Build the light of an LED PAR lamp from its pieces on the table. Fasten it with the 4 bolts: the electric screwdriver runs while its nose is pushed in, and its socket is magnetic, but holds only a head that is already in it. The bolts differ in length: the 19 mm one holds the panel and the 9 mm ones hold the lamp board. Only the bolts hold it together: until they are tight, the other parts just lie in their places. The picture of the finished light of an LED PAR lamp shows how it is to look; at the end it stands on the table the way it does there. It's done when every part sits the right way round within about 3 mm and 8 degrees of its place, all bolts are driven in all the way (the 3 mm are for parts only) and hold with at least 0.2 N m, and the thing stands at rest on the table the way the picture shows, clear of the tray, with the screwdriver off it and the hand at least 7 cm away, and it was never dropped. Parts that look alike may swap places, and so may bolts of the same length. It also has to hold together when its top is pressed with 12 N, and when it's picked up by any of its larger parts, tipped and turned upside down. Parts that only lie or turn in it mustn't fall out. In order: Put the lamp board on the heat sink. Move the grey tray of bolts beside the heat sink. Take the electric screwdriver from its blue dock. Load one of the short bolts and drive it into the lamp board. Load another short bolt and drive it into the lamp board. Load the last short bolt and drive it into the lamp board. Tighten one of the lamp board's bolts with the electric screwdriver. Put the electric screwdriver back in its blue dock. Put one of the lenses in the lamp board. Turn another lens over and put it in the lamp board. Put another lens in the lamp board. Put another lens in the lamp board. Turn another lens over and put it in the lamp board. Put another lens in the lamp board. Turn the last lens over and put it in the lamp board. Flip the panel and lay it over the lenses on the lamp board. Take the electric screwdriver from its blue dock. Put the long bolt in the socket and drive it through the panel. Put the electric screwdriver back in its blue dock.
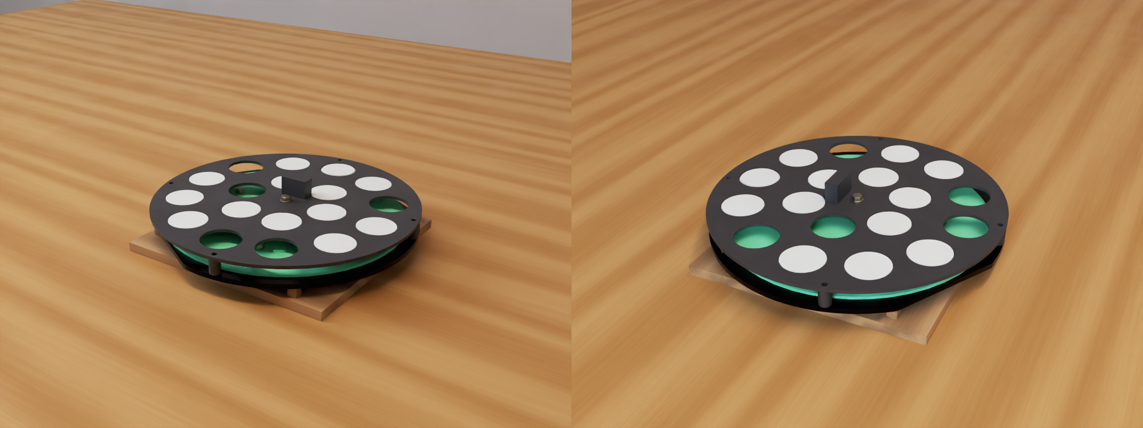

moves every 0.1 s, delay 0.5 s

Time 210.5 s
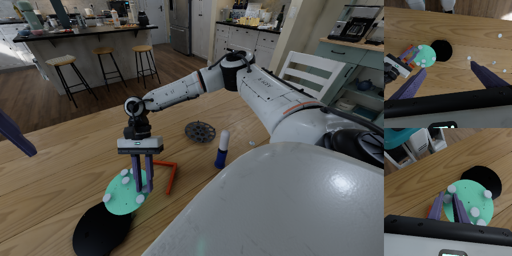C542 R460620299500582443400505507025e530538345 L425550274504600499431502428128e400504205 E452542

hold
hold
hold
hold
hold
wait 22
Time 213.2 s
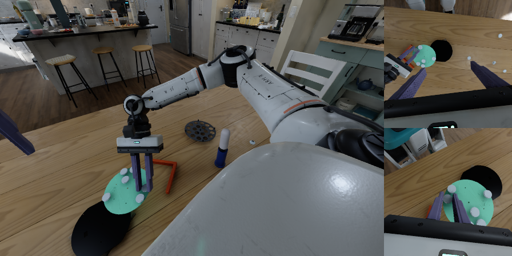C542 R460620299500582443400505507025e530537344 L425549274504600499431502428128e400504205 E452542

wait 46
R497502496499498501500
R493504490497496503500
R489507484495493505500
R487508482495492506500
R487510482497494504500
R488511484498498503500
R490511486
R492510489e489503496
R496506494 Le500500500
